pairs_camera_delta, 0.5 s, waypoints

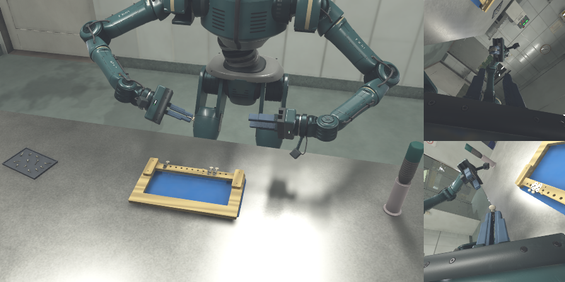R -73 -74 1221, 92 39 1, -39 92 -6, 5. L 123 -59 1170, -97 -11 24, -17 -41 -89, 33. Base. Camera 832, 0 -80 -61

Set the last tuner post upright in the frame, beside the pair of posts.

R: position x=+78 y=-1 z=-26 rotation rx=-14.0 ry=+7.3 rz=-12.6 grip=-1 | L: position x=-52 y=-11 z=+4 rotation rx=+16.0 ry=-0.5 rz=-1.9 | base forward=-1 left=+0 turn_left=+0.0
